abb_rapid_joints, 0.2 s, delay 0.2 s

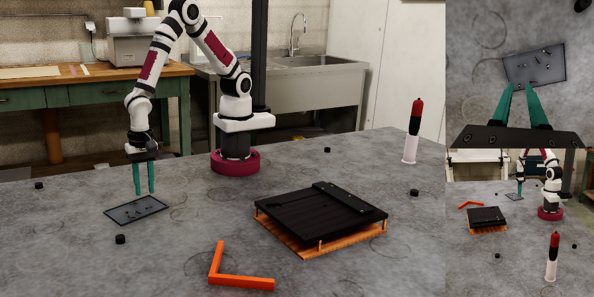R joints 68 37 113 -9 35 101, 142 -343 41, 0 0 -100, 3 -100 0, 26. Camera 1182 -538 537, -87 36 -34, 38 92 0
MoveAbsJ [67.6,37.1,112.8,-8.5,35.1,101.0], vmax, fine, tool0;
g_MoveTo 26.1;

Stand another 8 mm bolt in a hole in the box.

MoveAbsJ [68.0,39.1,113.2,-8.3,31.9,104.5], vmax, fine, tool0;
g_MoveTo 12.1;
